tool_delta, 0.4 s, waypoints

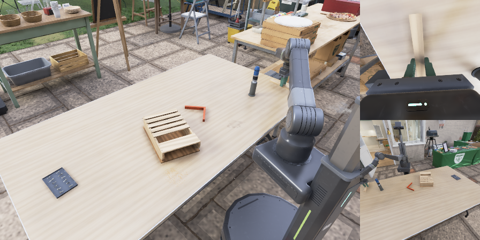R 721 834 1502, 0 100 1, -79 0 -61, 23. Base. Camera 1645, 0 61 79, 100 0 0

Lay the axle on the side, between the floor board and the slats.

R535639443500501477491 B500500500
